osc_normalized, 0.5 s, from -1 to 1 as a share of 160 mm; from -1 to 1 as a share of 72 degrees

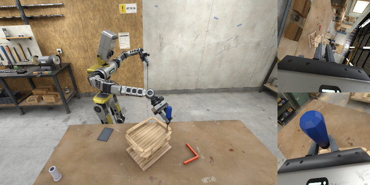R 722 -437 350, 70 -37 -61, -47 -88 0, 32. L 411 275 490, 59 -69 -42, 27 -32 91, 13. Base. Camera 739 -1111 944, -26 82 -51, 96 28 -4

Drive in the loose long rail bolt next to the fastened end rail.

[0.002, -0.008, -0.035, 0.000, 0.000, 0.000, 0.60, 0.000, 0.000, 0.000, 0.000, 0.000, 0.000, 0.76, 0.000, 0.000, 0.000]
